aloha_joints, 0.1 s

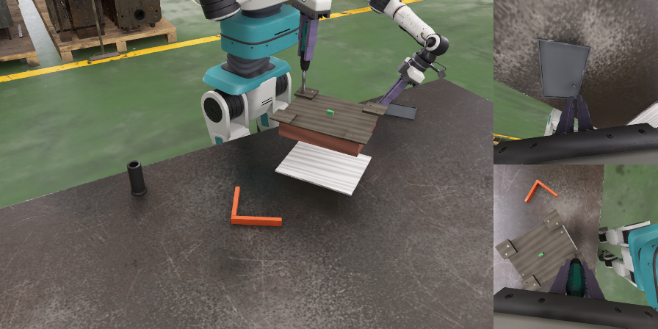R joints 100 41 -80 122 -74 101 -163, 343 -145 319, -1 -3 -100, -92 40 0, 27. L joints 57 39 -71 66 -86 92 59, 434 242 44, -40 -31 -86, 60 -80 1, 8. Torso joints 409. Base. Camera 1045 -1125 802, -56 58 -59, 72 69 0
[0.991, 0.688, -1.234, 1.147, -1.496, 1.606, 1.029, 0.06, 1.752, 0.712, -1.397, 2.126, -1.284, 1.771, -2.847, 0.21, 0.409, 0.000, 0.000, 0.000]

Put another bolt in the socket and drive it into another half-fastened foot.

[0.992, 0.689, -1.234, 1.146, -1.496, 1.606, 1.029, 0.07, 1.762, 0.711, -1.402, 2.125, -1.276, 1.767, -2.848, 0.00, 0.408, 0.000, 0.000, 0.000]
